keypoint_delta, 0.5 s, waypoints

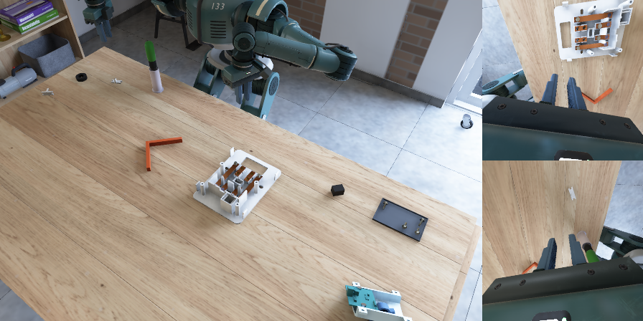R -500 761 1295, 1 100 0, 34 0 94, 24. L 7 761 938, 0 100 0, -82 0 -58, 19. Base. Camera 1027, 0 75 66, 100 0 0

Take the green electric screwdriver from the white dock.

R501500500499500499499499499 L500500500501500500501500499 B500473500
